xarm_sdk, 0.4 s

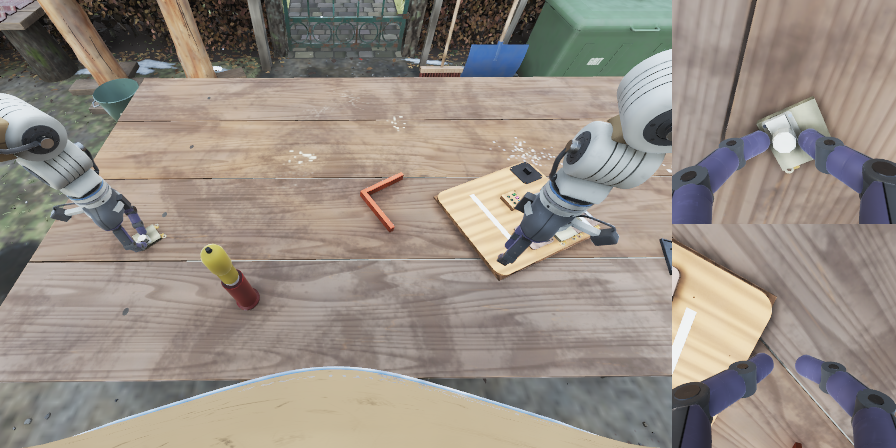R 338 -321 117, -1 0 -100, -77 64 0, 16, tips 0 -16 146, 0 16 146. L 419 447 24, -1 0 -100, 94 35 -1, 21, tips 0 19 146, 0 -18 146. Base. Head 0 57. Camera 92 0 587, 54 0 -84, 0 -100 0
right.set_servo_cartesian([337.8, -320.9, 116.6, 179.8, -0.3, -129.8])
right.set_gripper_position(105)
right.move_thumb(0.0, -16.0, 145.6)
right.move_index(0.0, 16.2, 146.4)
left.set_servo_cartesian([419.2, 446.7, 24.3, -179.5, -0.3, 110.7])
left.set_gripper_position(140)
left.move_thumb(0.0, 19.0, 145.6)
left.move_index(0.0, -18.4, 146.3)
base.move(0.0, 0.0, 0.0)
head.move(-0.1, 57.0)

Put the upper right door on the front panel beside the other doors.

right.set_servo_cartesian([337.7, -320.8, 116.7, 179.9, -0.4, -129.8])
right.move_index(0.0, 16.7, 146.6)
left.set_servo_cartesian([419.2, 446.4, 24.6, -179.5, -0.3, 110.7])
left.set_gripper_position(0)
left.move_thumb(0.0, 14.9, 145.6)
left.move_index(0.0, -12.1, 145.6)
